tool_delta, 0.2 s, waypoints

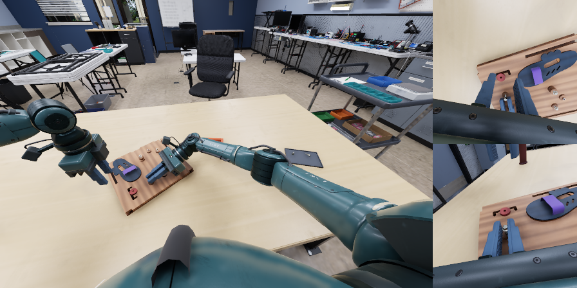R -242 449 314, -75 34 -56, -61 -3 79, 11. L -341 366 265, 0 100 0, -20 0 98, 32. Base. Head -12 42. Camera 498, 0 67 75, 100 0 0

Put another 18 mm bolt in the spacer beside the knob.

R498500501500500500489 B500500500
